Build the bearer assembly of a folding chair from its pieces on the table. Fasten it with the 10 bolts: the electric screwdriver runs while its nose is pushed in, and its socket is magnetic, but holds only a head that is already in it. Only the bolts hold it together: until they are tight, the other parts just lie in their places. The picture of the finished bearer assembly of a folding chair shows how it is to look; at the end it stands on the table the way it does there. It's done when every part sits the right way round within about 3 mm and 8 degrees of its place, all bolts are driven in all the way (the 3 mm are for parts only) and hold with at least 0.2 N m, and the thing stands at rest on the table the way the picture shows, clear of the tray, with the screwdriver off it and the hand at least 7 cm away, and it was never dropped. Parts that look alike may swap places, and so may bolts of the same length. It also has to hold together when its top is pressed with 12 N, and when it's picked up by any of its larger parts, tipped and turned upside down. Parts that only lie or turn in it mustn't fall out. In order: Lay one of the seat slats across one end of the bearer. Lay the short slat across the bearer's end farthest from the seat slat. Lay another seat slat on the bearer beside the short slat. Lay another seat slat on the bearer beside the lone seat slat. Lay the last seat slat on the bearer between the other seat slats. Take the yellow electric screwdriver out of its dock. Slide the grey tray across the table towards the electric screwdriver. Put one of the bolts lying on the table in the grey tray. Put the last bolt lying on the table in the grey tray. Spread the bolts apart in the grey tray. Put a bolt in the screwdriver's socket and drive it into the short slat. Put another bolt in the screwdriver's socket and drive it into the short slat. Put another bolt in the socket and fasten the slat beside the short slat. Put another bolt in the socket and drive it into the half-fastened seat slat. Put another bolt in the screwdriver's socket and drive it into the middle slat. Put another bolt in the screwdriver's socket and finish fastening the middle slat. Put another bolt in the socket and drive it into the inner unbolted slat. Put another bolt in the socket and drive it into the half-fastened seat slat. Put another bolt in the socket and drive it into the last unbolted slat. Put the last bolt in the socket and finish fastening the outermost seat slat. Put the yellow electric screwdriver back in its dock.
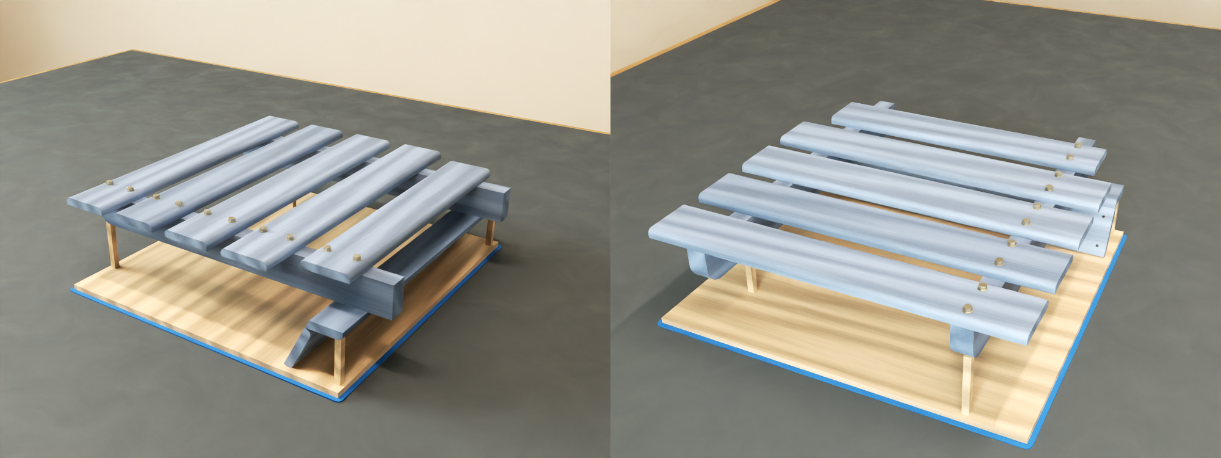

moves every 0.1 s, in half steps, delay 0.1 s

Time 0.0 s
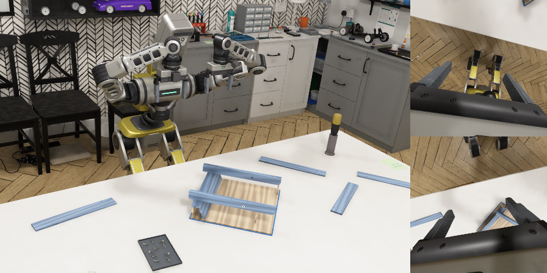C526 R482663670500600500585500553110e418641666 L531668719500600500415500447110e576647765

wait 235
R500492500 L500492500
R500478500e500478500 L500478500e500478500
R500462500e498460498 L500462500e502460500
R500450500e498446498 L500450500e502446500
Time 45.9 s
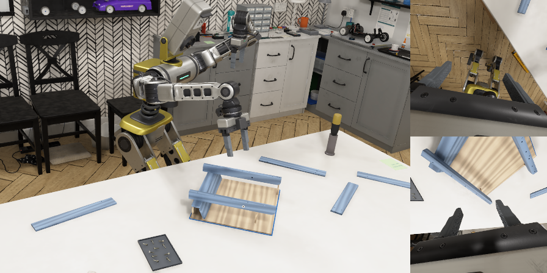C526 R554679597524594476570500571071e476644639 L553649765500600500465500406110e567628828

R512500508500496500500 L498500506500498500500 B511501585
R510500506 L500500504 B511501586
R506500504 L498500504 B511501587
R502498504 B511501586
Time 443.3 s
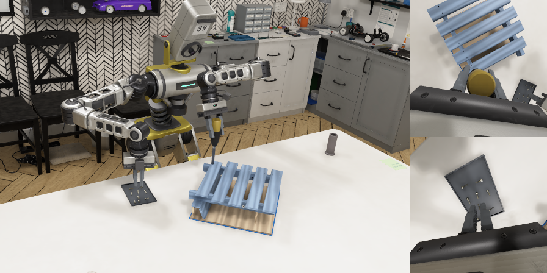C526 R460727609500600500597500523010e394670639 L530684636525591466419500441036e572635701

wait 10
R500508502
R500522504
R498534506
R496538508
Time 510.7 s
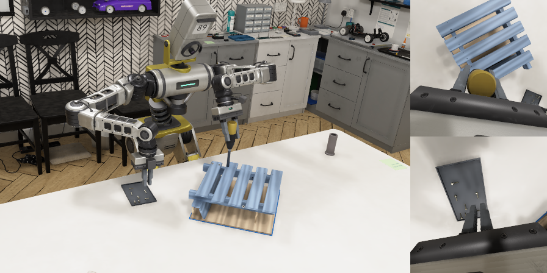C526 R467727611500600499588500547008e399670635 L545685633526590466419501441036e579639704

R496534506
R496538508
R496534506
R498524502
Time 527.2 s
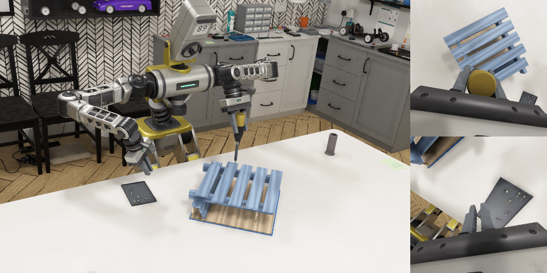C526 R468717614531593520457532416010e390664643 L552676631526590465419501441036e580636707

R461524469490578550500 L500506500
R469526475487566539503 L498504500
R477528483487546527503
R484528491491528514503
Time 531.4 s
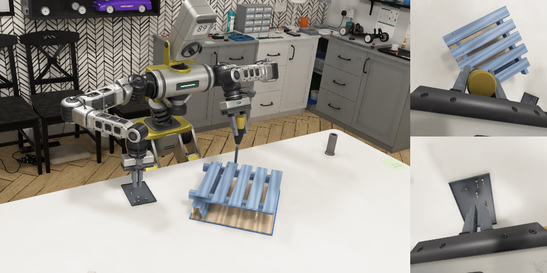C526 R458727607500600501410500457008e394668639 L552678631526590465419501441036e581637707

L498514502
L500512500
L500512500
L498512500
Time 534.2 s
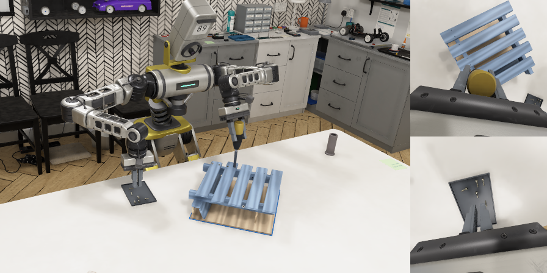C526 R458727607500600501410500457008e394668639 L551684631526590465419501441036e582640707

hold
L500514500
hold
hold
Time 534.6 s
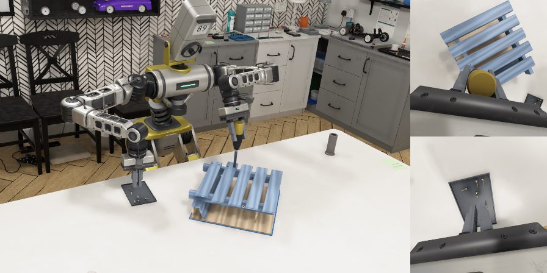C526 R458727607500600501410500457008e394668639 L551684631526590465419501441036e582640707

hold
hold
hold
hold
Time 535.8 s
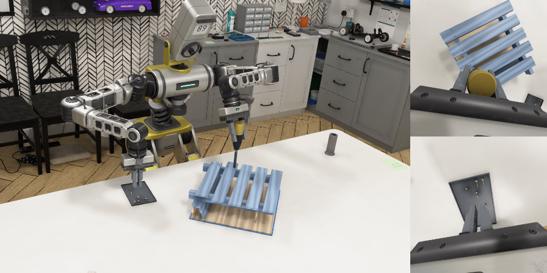C526 R458727607500600501410500457008e394668639 L551684631526590465419501441036e582640707

L500512500
R502502500
R502514496 L500512500
R504528492 L500514500
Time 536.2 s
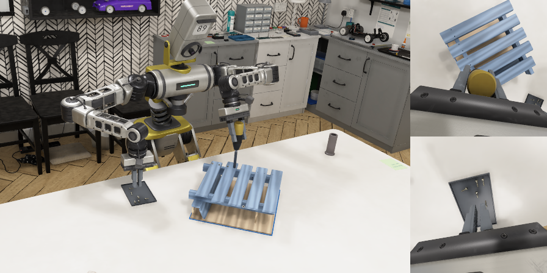C526 R458727607500600501410500457008e394668639 L551685631526590465419501441036e582640707

R504536490
R504536492
R502530496
R502522498e504498496
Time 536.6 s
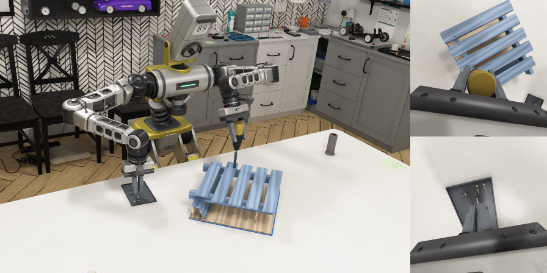C526 R459734606500600501410500457008e395670638 L551685631526590465419501441036e582641707

R502516498
R500510498
hold
R500502500
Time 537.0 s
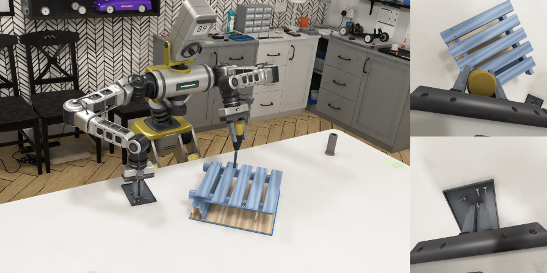C526 R459737605500600501410500457008e396670637 L551685631526590465419501441036e582641707

hold
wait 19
R500502498500500500492
L500510500
L500508500
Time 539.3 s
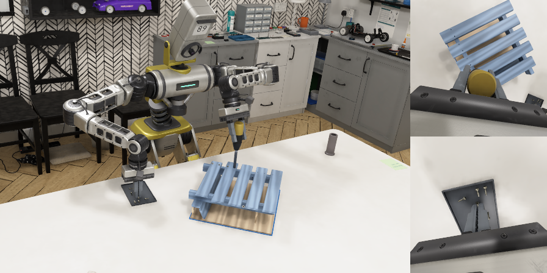C526 R459737605500600500410500457002e396670637 L551685631526590465419501441036e582641707

L500506500
R500500500 L498504500
R500490500 L500500498
R502476500 L500498500
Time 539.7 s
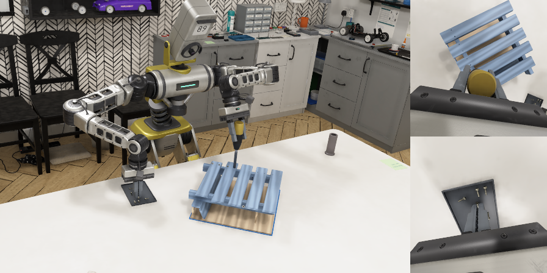C526 R459737605500600501410500457002e396670637 L551684631526590465419501441036e582640707

R508460506504488494500 L500496500
R519454515509470486500 L498492500
R531454525513452473500 L498486500
R539460533515436461500 L498480500
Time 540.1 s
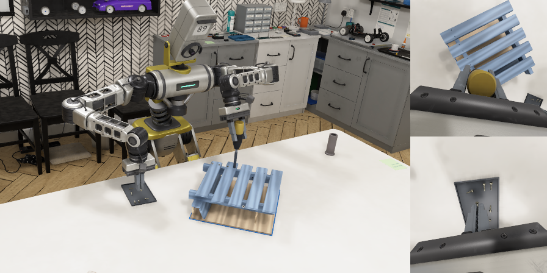C526 R462729607507600505417508445002e395668638 L551684631526590465419501441036e582640707

R545464538510426454500 L498476502
R552468542508424446500 L496478500500502500500
R554468542502426440500 L492476500500504500500
R554468544498430436500 L486474501500506500500
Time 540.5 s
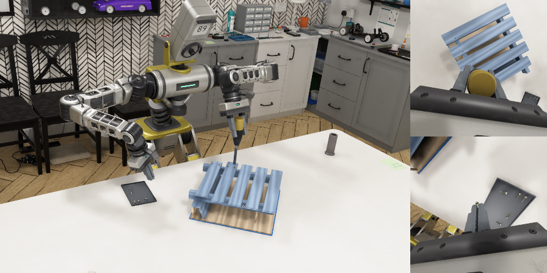C526 R472721616534591523464535413002e392667640 L551679631525590465419500442036e581638707

R556466546495438432500 L476472501500510500500
R556464546495446428500 L466472501500514500500
R554462544495456428500 L452472504500520500500
R554462546497466428500 L442472506500526500500
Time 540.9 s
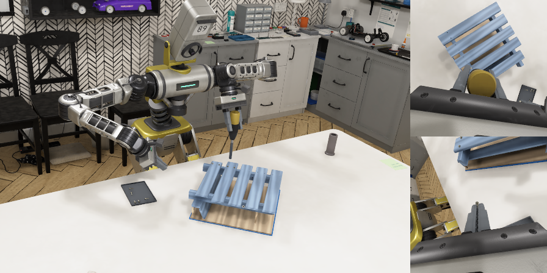C526 R484714625561568541522534409002e390666642 L545673631522590463414501449036e579636706

R552462546499474432500 L434472506500530500500
R550462542502482436500 L430472505500532500500
R543466536502488442500 L428472505500532500500
R537470531502492450500 L428474505500532500500
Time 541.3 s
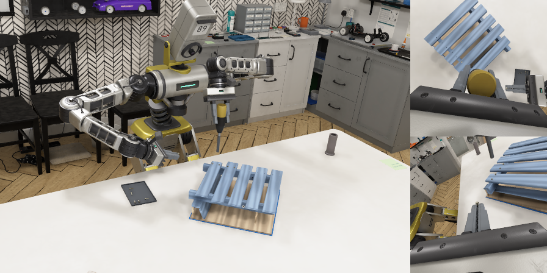C526 R494707633577538551548518414002e391669641 L533668633515590459406501466036e575633704

R529476525500496460500 L428476505500530500500
R521482517501498472500 L430476505500530500500
R512488512501498482500 L432478507500530500500
R508492508502498488500 L436480506500528500500
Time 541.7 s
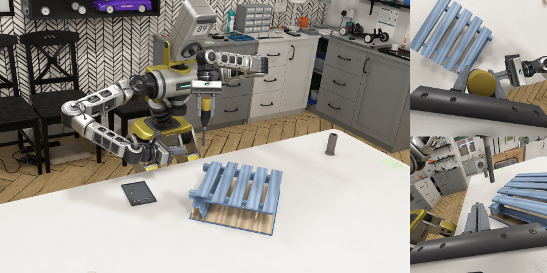C526 R500701639583512555555503417002e393673640 L516663634504590457400501492036e569631701

R504496506500500492500 L442486506498526500500
R502498504500500494500 L448488504498522500500
L458494504500518500500
L470500503500514502500
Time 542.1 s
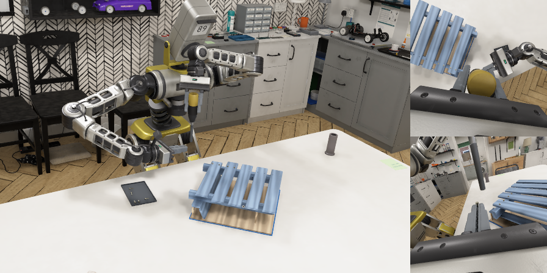C526 R501700640583507555555500417002e394675640 L504660635497590457400501510036e563630699

L480506503500510502500
L490506502500506500500
L494508502
L498508500
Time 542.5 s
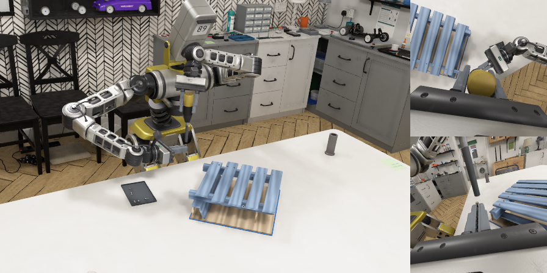C526 R501700640583507555556500417002e394675640 L500661635494590457401501516036e562631698

L500506500
R500498500
L500502502
hold
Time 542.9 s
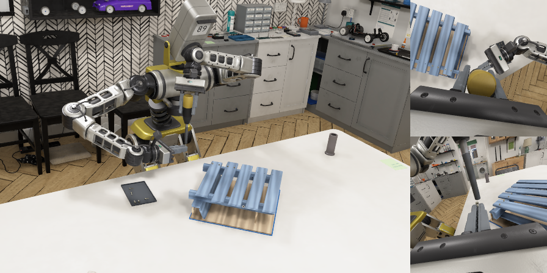C526 R501700640583507555556500417002e394675640 L500663635494590457401501516036e562631697

hold
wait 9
L500498502
L500500506
L500502508
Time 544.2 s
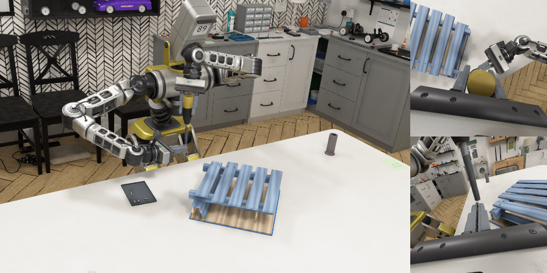C526 R501700640583507555556500417002e394675640 L500663636494590457401501516036e562632697

L500504506
L500504502
L500504500
L500504500
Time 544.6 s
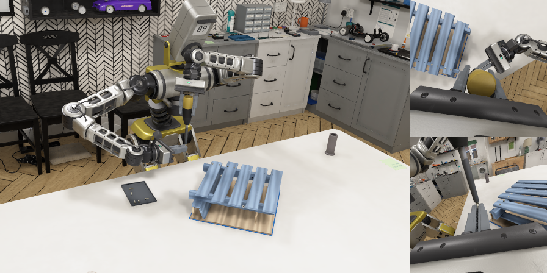C526 R501700640583507555556500417002e394675640 L500664636494590457401501516036e563632697

L500504500
L500506500
L500508500
L500510500
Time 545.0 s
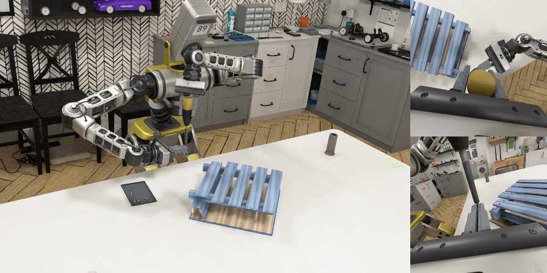C526 R501701640583508555555500417002e394675640 L500665636494590457401501516036e563632697

L500510500
L500510500
hold
L500508500
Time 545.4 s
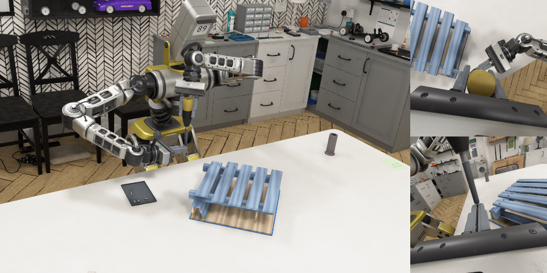C526 R501701640583508555555500417002e394675640 L500666636494590457401501516036e563633697

hold
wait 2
L500502500
L500500500
L500498500
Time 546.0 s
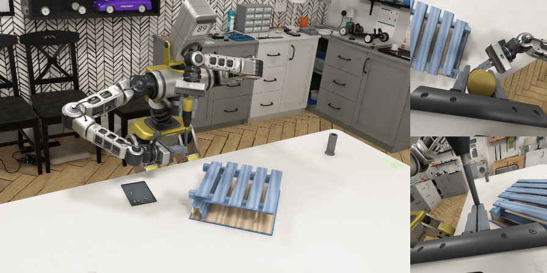C526 R501700640583508555555500417001e394675640 L500666636494590457401501516036e563633697

L498498500
L498498500
hold
L500500500
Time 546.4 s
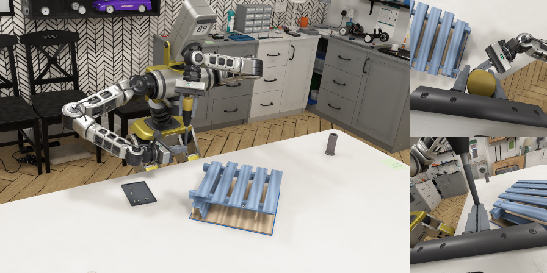C526 R501700640583507555556500417001e394675640 L500666636494590457401501516036e563633697

hold
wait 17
R500500500500500500514
R500500500500500500511
hold
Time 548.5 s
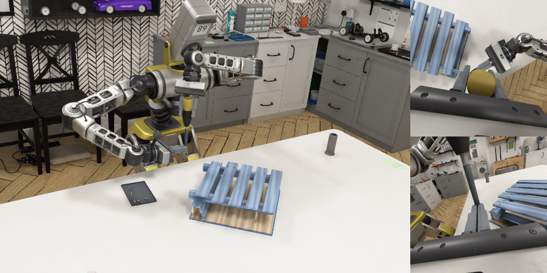C526 R501700640583507555556500417012e394675640 L500666636494590457401501516036e563633697

hold
hold
L500496500
hold
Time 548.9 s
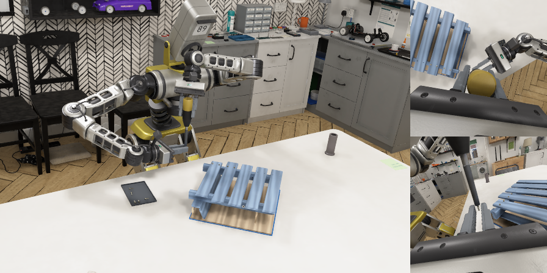C526 R501700640583507555556500417012e394675640 L500666636494590457401501516036e563633697

L500494502
R496500496 L502490502
R482500489 L508476500500498500500
R467502477500500504500 L526470497500490500500
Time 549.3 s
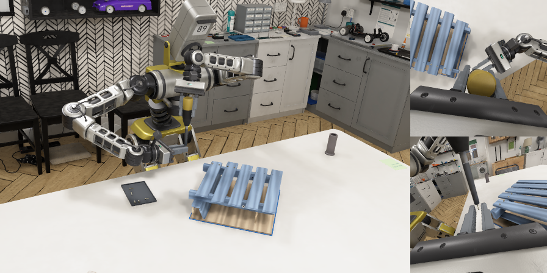C526 R501700640583507555556500417012e394675640 L500665636494590457401501516036e563632697

R459506470503502516500 L558480494500478500500
R459514464507504534503 L588496489500466500500
R460522459512508554500 L606510486500460500500
R464528457517514569496 L610518486500460500500
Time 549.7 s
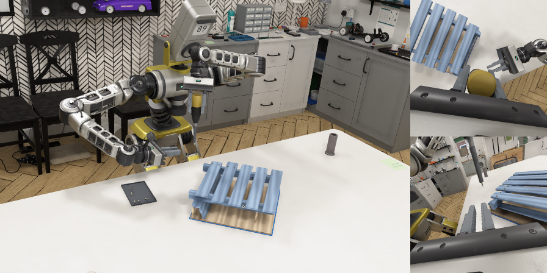C526 R493702634582516554554509416016e391670642 L511662635500590457400501501036e567631700

R471530461519522577500 L610520488500458500500
R475530463521532581500 L610520488500458500500
R475528465523542585500 L610520488500458498500
R475528465527554585500 L606522488500460500500
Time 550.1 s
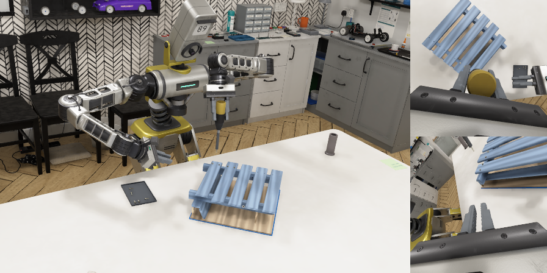C526 R486708625571552547526543414012e390667642 L534666632513590459404500471036e576633705

R475526465529564579500 L598522490500462500500
R477522469527572573503e515496485 L582524493500468500500
R479520473525578567500 L556528494500478498500
R479518475520582561495 L532528497500488500500
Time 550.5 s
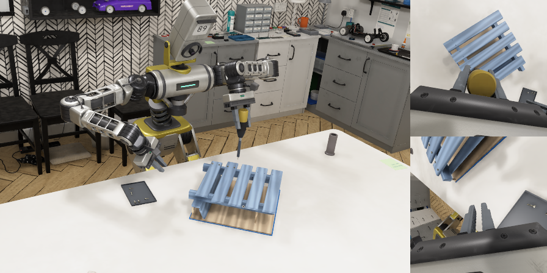C526 R481713618550580534459556428015e393667639 L555671630524590464416501446036e582636708

R479518475518584555500 L514524499500494500500
R481514475514588550500 L504514500
R483512477510590546500 L500508500
R483512479508592542500 L500504498
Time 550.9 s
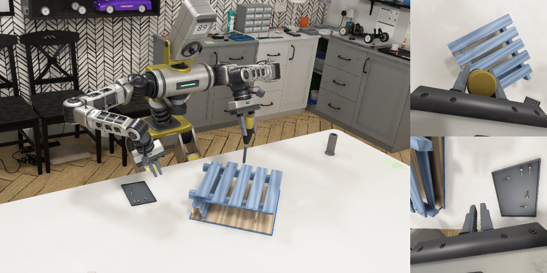C526 R477717612531593521409535477009e397668636 L560677629526590465419501441036e583638709

R483512479502592540500
R481514479497590536500
R483516481493582528500e518500487
R487520484493570522500
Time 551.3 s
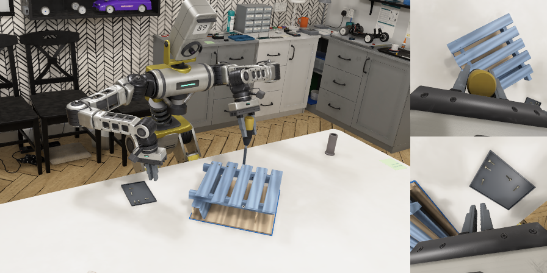C526 R473720608512599508409507541009e401669633 L560678629526590465419501441036e583638708

R492524488493550516500
R494526492496532510500
R496522496498514504500
R500516500
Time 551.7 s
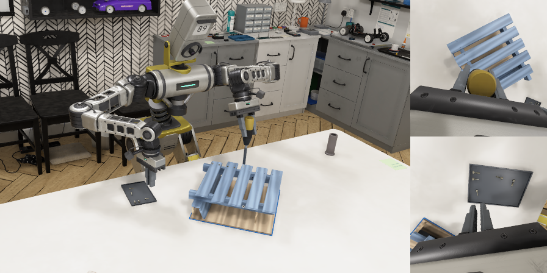C526 R471724605501600501431500573009e404670632 L560677629526590465419501441036e583639709

R500510500
R500506500500500500500
hold
hold
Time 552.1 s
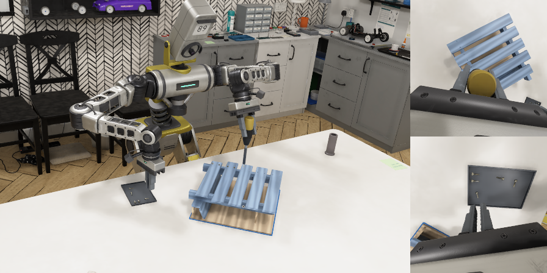C526 R471727605500600501433500574009e404671632 L560677629526590465419501441036e583639708

hold
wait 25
L498502502
L496508504
L496512504
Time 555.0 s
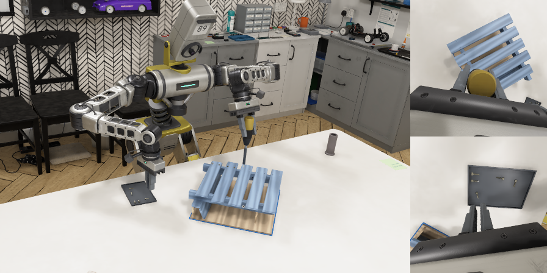C526 R471727605500600501433500574009e404671632 L560678629526590465419501441036e583639709

L498508502
L498506502
L498506500
L500506500
